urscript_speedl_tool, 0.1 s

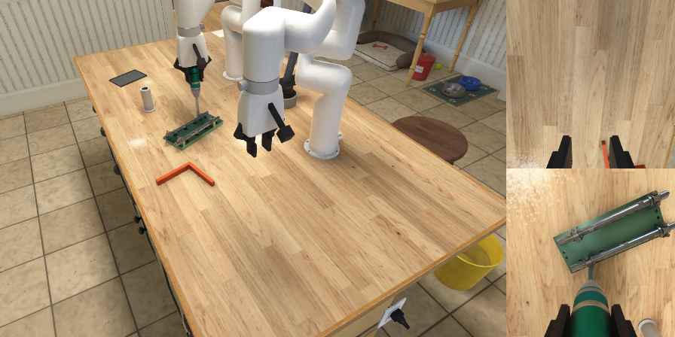R -209 572 1166, 0 100 -1, -89 0 -46, 37. L 16 502 669, -1 100 0, -83 0 -56, 34. Camera 771, 0 66 76, 100 0 0

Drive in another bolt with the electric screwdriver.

speedl(in_tool([0.000, 0.000, 0.000, 0.00, 0.00, 0.00]), a=5) # right
rq_move(255) # right
speedl(in_tool([0.000, 0.000, 0.000, 0.00, 0.00, 0.00]), a=5) # left
rq_move(157) # left
